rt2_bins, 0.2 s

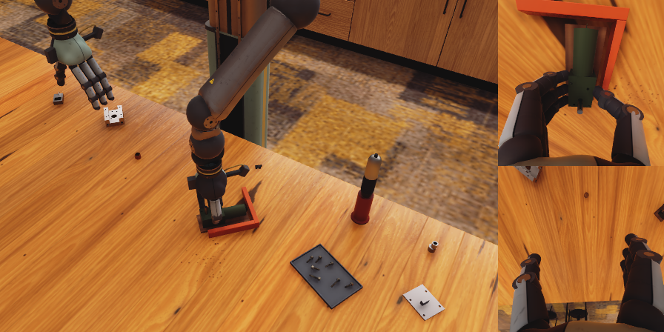R 560 -6 1049, 0 0 -100, 0 100 0, 126, tips 0 -75 145, 23 74 147, 0 74 147, -23 74 147. L 535 358 802, -1 0 -100, 66 75 -1, 34, tips 0 27 144, 23 -25 146, 0 -25 146, -23 -25 146. Base. Camera 1128 845 1679, -61 -39 -69, -54 84 0

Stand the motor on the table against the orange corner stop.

0 128 128 128 128 128 128 0 128 128 128 128 128 128 128 128 128 128 128 128 128 127 126 128 128 128 216 128 128 128 128 128 128 128 128 128 128 128 128 128 128 128
